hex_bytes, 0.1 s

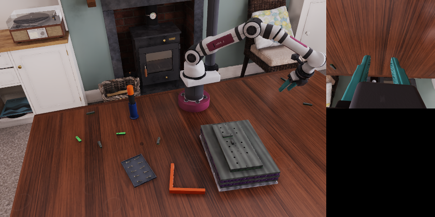R 552 701 1081, -15 86 50, -97 -4 -23, 35. Camera 1604, -3 59 81, 100 5 0

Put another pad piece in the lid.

77A73288E81A80D807956
